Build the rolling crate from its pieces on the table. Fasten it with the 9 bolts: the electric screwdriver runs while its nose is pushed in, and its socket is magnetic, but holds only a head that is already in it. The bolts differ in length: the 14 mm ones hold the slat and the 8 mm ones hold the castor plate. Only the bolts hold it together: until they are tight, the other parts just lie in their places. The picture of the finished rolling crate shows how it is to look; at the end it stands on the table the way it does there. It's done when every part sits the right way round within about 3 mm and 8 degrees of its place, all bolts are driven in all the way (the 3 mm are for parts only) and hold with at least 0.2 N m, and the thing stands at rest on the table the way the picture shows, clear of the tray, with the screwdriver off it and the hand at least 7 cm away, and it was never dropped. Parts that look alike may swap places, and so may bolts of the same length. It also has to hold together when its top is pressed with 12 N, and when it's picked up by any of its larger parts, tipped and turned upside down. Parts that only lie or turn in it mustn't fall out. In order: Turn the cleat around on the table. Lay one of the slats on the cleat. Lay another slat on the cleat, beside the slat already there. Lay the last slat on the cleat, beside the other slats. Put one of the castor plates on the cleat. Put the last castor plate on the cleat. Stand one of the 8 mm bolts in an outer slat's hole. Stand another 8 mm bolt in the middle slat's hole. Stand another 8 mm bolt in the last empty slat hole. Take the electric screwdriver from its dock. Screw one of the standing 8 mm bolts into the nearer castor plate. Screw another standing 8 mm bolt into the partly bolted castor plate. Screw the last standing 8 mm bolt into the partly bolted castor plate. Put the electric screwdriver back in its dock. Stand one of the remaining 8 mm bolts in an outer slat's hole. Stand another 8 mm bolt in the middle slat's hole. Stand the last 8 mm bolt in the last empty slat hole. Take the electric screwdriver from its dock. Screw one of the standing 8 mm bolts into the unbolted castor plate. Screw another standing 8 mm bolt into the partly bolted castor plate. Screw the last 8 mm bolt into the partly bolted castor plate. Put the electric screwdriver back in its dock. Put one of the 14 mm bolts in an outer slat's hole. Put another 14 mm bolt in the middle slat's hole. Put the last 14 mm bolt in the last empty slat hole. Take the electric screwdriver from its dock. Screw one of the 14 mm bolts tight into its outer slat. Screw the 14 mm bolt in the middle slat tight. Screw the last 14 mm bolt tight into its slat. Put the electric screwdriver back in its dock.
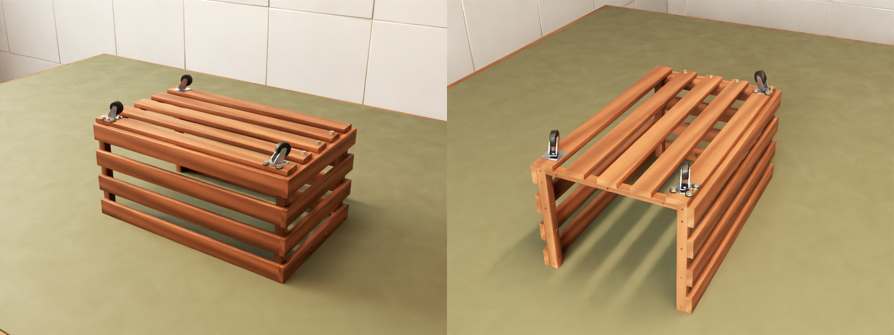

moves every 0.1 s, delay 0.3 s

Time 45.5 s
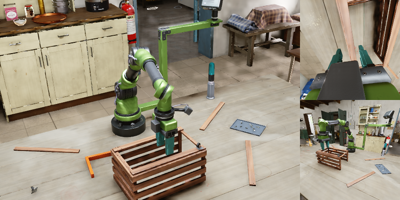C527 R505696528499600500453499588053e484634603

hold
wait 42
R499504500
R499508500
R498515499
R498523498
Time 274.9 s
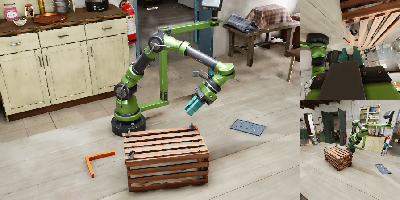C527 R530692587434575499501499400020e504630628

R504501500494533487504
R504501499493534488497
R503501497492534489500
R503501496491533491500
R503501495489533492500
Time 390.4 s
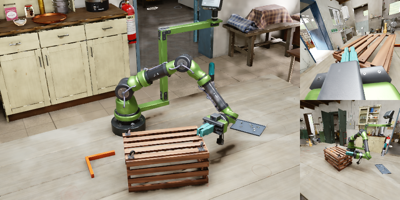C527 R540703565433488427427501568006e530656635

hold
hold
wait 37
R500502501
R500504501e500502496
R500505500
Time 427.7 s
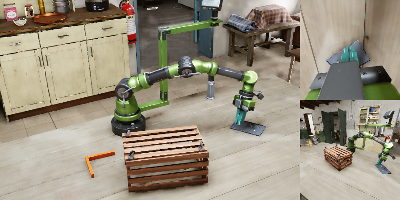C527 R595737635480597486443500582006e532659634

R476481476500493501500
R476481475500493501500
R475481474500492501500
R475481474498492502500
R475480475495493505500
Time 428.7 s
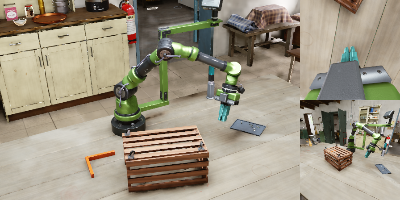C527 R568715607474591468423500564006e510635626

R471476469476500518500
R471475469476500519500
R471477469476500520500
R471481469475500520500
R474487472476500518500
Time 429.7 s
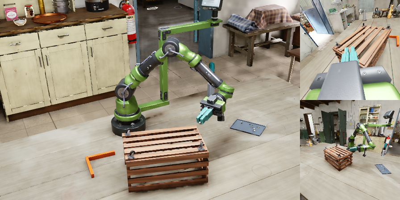C527 R540698576439511422421501562006e519640637

R499504500
R500503500
R500501500
hold
hold
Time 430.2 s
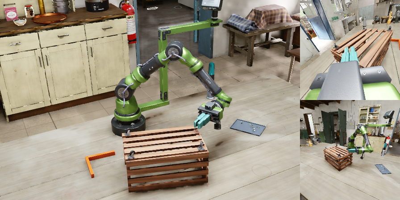C527 R539701575439507421421501562006e521642636

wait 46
R500501500
R500502501
R499503501
R499504502
R499506502
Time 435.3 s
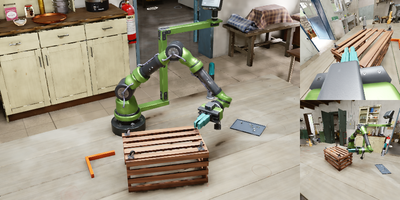C527 R539701575439507421421501562006e521642636

R499506501
R499505500
R500504501
R500504501
hold
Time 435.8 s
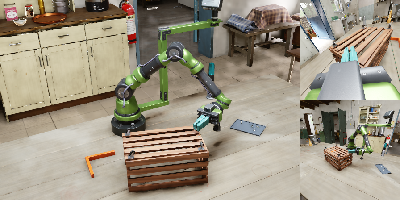C527 R538704575439507421421501562006e522643636

R501504501
hold
hold
hold
hold
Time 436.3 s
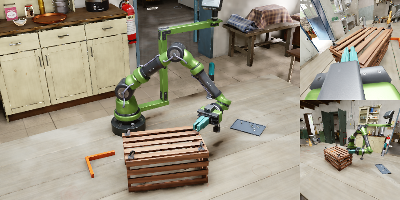C527 R538704575438506421421501562006e523644636

hold
hold
R500503501
R500501501
R500500501
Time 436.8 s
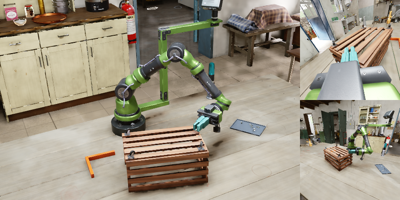C527 R538704575438506421421501562006e523644636

R500498500e498498496
R500499499
R500501499
R500503500
R499503501
hold
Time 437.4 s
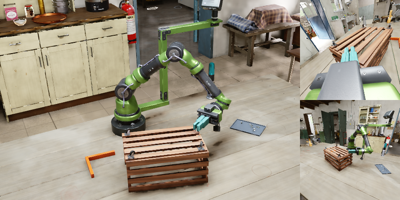C527 R538704575439507421421501562006e522644635

hold
R500500500
hold
hold
hold
R500500500500500500514
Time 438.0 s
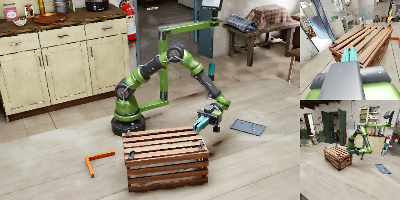C527 R538705576439507421421501562006e522644635

R500500500500500500506
hold
hold
hold
hold
hold
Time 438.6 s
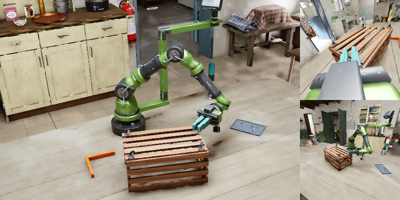C527 R538705576439507421421501562016e522644635

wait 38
R500499500
R500497500
R500494499
R500491499
R500488499
R500486499501499501500
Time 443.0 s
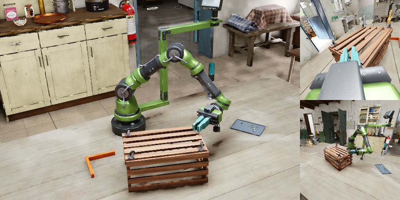C527 R538704576439507421421501562012e522643635

R503487501504498502500
R507489507509497504500
R513494514516494507500
R520500520523491510500
R525504524527488512505
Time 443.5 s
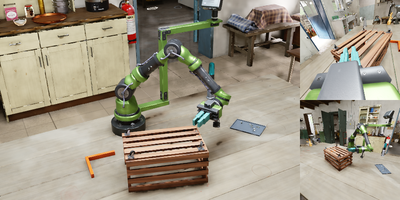C527 R539698576440509421420496560012e518639637

R528506528528485514500
R529505531528482514500
R529504533528481514500
R528503535527479515509
R527505537526477515500
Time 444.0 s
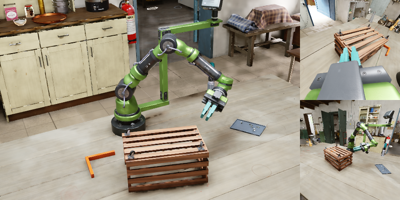C527 R551698589453534419416456531012e514634641

R526505539525475515504
R524505541523473515500
R522505542522472515504
R519505542521472514500e498499498
R517505541520472513503
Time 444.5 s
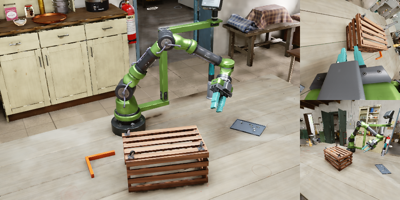C527 R566701609472562427433433468025e511632643

R515505540518471512500
R514504542518471512504
R512504543517471511500
R511504543517470510503
R509504543517469510500
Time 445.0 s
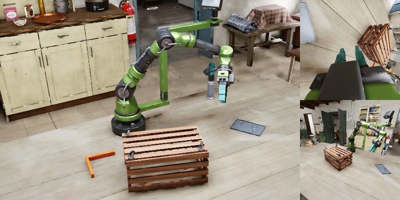C527 R575703632489582444481443420036e511631643

R508502543517469509504
R507500545517469508500
R506500547517468507504
R504502547517468505500
R502503546518469504500e509509491
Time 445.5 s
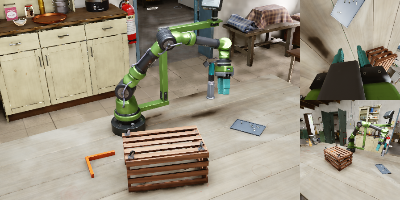C527 R580705656497595469540472413043e513633643

R501503546519469503500
R500502547519469502503
R498501547519469500500
R497500545520470499500
R498498542521470497500
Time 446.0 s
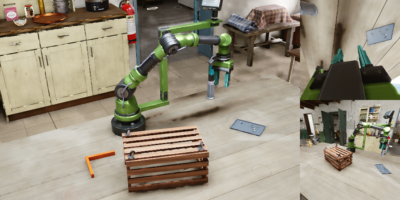C527 R581706681498600501585502448050e518638640

R499498539522472495500
R498499534521475495500
R497500526517480495500
R498501517512486496500
R499501510507492498500
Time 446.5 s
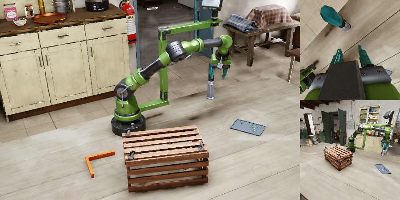C527 R580705704492593536600507503050e524647635

R500500504503497499500
R500500501
hold
hold
hold
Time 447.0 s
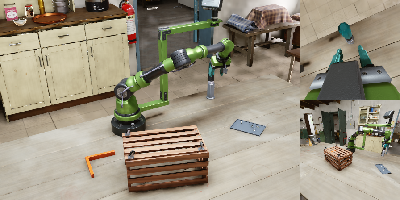C527 R579706711488587549597500523050e527651633

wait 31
R500501501
R498503504
R497506510500499500500
R495509517e506507507
R494512521500499500500
R494513522500499500500
R495512521500499500500
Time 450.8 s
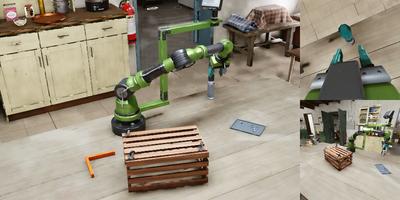C527 R578708714488587548597501523050e528652634

R496510517
R498507512
R498505508
R499503504
hold
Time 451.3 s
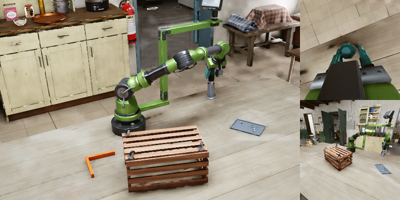C527 R575714725487587548597501525050e531655640

hold
R500500500500500500460
R500500500500500500460
R500500500500500500460
R500500500500500500460
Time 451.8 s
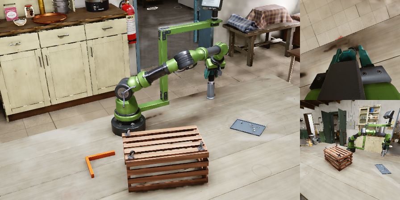C527 R575715726487587548597501525050e531655641

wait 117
R500500500500500500514
R500500500500500500510
hold
hold
hold
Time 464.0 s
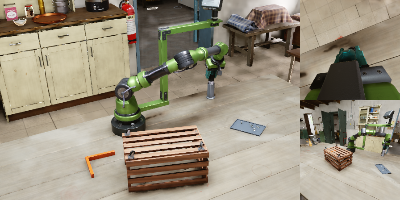C527 R575715726487587548597501525034e531655641

R501502499501500500500
R501503497503500501500
R501505495506501501500
R502507494507502501500
R501506495506502502500
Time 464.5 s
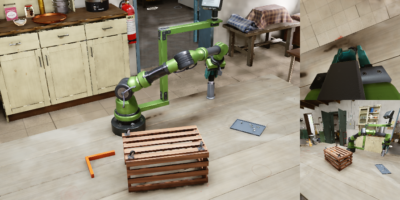C527 R575715726487586549597500525044e531656639

R501503496505501502500
hold
hold
hold
R500501500500500500460
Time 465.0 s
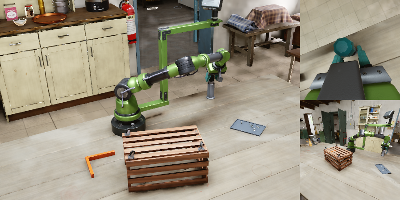C527 R576718723486580558597501522044e532660633

R500501500500500500460
R500500500500500500460
hold
R500500500500500500460
hold
hold
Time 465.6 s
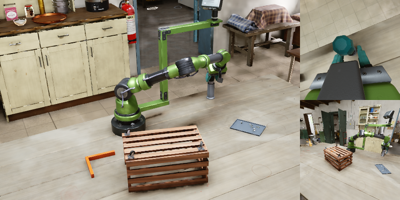C527 R576718723486580558597501522033e532660633

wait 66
R500500500
R500497500
R500493500
R500486500
R500480500
R500476499501500500500
R499474499
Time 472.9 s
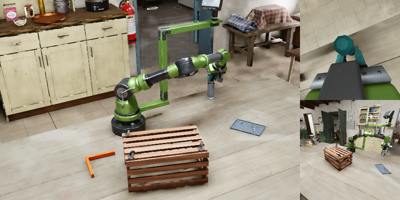C527 R576716723486580558597501522029e531659633

R500473499502500500500
R501472498504500501500
R501472496505500501500
R502473495505500501500
R504475492504504501500e496498491
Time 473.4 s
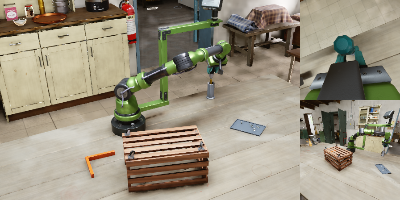C527 R576703723486579560597500522029e529654633

R508478489504508501500
R513482481503516500500
R517485471502524500500
R518489462501530500500
R516492456500534500500
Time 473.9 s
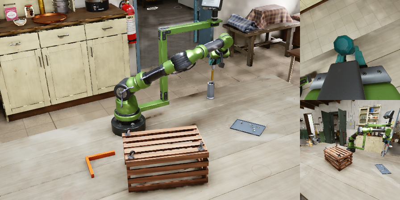C527 R579690718490574567599501514029e525651627

R514494452499534501500
R512495450499533501500
R508495450499532501500
R505496450499531501500
R504497448499530501500
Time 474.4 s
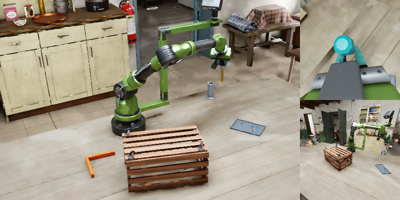C527 R587685696530574561590500456029e504636616

R503496446499530501500
R501495447499529501500
R499495449500528501500
R497495450500527500500
R495495450499527500500
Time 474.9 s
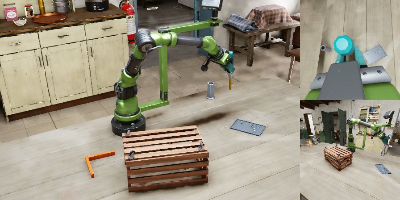C527 R590683667557575534550500414029e484622624

R492495450499527501500
R490495451500526501500
R489496450500526501500
R488496448500527501500
R487496449500527501500
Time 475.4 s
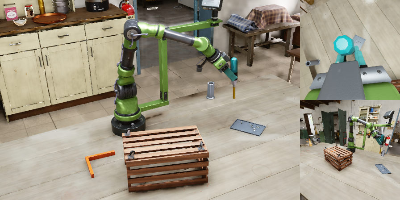C527 R587681640565576501501500400029e475616639

R486497450500527501500
R483498451500527500500
R480498452500527500500
R478496453500527501500
R475495454501528501500
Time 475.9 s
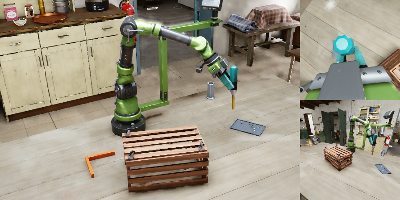C527 R581680612556577470452500412029e474616641

R473494454501529500500
R473493454500530500500
R472494456500530501500
R469495459501531501500
R467495460501532500500
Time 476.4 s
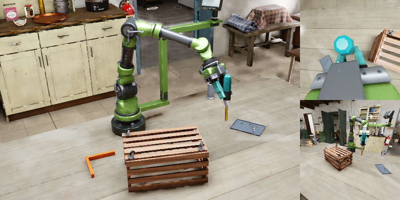C527 R568677586532578447414500449029e476617637

R466495460500533500500
R467495466500531500500
R470495474500527500500
R477497483500520500500
R485499491500513500500
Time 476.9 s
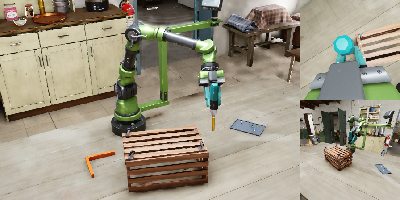C527 R550675564496579439400500507029e482620629

R493499497500507500500
hold
R500499500
hold
hold
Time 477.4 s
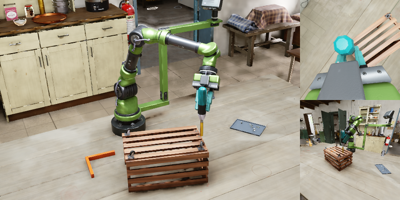C527 R541674557479580443406500535029e485622626

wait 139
R500501500
R500504500
R500508500
R501512501e500502495
R501512502
R501509501
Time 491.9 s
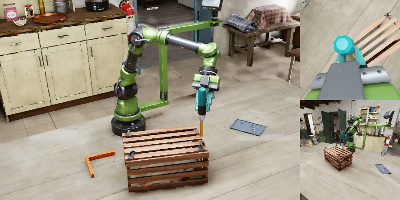C527 R541675557480580443406500534029e485622626

R501505500
R501503499
R500502499
R500502500
R500503500
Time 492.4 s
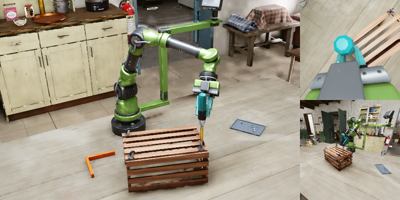C527 R542680557480580443406500534029e485622624

R500504501
hold
R499504501
R500505500
hold
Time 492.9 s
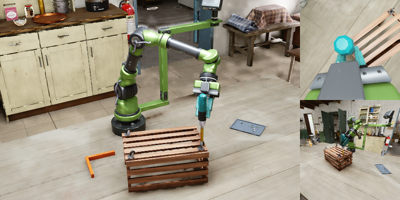C527 R542681557479579443406501534029e485622624

hold
hold
hold
R501502500
R500500500
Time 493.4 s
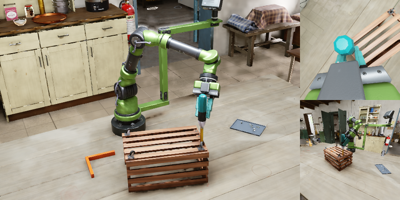C527 R542681557479579442406500535029e485622624

R500499500
R500497500
R500495500
R500493500
R500493500
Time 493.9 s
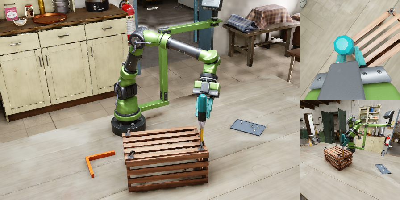C527 R542681557479580443406500535029e485622624

R500492499
R500491499
R500491500
R500493500
R500495500
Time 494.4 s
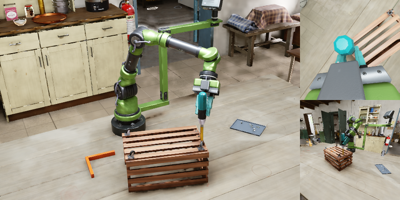C527 R542678557479580443406500534029e485622625

R501496500
hold
hold
hold
hold
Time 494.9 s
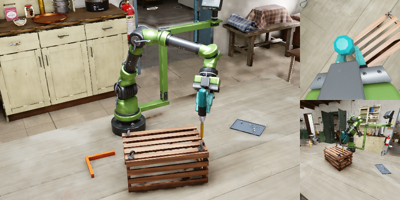C527 R542675557480580443406500534029e485622625

hold
hold
hold
hold
hold
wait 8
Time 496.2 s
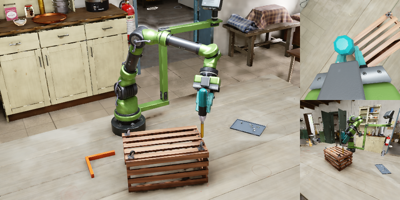C527 R542675557479580443406500534029e485622625

hold
hold
hold
hold
hold
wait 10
